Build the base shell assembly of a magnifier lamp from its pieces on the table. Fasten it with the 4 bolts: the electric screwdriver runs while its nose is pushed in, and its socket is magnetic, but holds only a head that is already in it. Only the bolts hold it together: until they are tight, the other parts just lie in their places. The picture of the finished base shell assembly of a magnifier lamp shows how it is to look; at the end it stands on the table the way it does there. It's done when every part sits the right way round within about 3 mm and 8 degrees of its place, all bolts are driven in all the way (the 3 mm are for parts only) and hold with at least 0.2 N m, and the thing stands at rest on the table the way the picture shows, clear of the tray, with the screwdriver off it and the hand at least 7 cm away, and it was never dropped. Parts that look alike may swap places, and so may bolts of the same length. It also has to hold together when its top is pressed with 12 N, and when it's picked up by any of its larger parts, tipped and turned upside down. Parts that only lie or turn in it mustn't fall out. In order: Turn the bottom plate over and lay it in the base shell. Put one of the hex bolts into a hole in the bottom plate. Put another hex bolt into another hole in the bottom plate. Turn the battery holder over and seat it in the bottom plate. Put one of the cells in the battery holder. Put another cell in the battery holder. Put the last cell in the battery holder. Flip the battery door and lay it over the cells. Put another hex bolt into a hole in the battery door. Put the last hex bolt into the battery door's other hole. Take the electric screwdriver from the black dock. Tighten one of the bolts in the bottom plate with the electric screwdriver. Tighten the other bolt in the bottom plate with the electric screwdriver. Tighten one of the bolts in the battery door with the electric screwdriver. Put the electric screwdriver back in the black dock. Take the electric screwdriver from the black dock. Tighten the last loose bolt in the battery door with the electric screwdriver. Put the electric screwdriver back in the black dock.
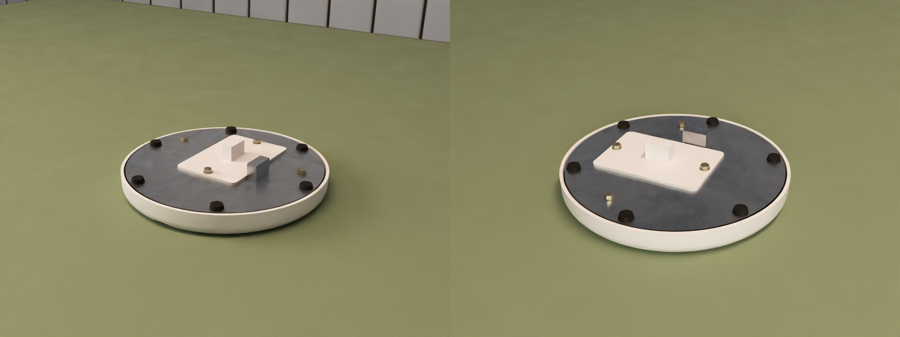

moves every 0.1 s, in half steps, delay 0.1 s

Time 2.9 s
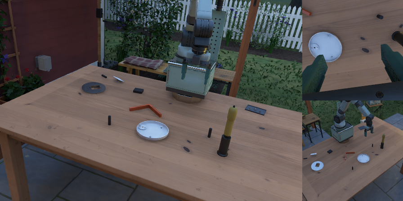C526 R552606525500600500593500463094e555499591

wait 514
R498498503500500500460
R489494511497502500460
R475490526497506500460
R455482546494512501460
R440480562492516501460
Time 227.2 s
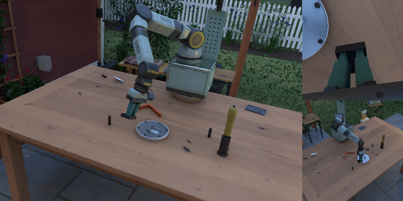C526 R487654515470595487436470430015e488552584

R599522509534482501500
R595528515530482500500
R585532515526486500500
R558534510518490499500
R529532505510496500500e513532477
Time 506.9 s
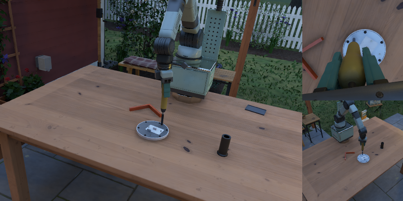C526 R522628529514599503518500402034e534511580

hold
R500508500
R500508500
hold
R499508502
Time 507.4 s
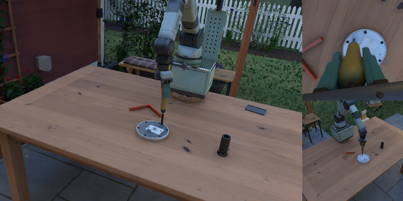C526 R522629529514599503518500402034e534511580

hold
R499510502
R500510500499500502500
hold
hold
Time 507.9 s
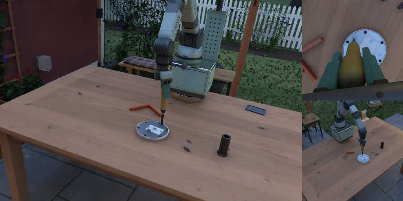C526 R522629529514599503518500402034e534511579

hold
hold
R499510502
hold
hold
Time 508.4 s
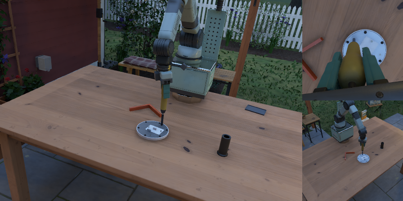C526 R522630529514599503518500402034e533511579

hold
hold
hold
Re519502489
hold
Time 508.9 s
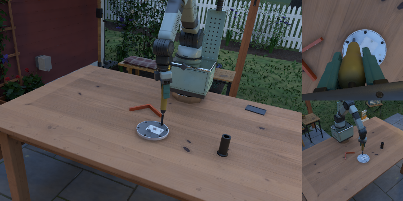C526 R522630530514599503518500402034e534511579

hold
R500508500
hold
hold
R499510502
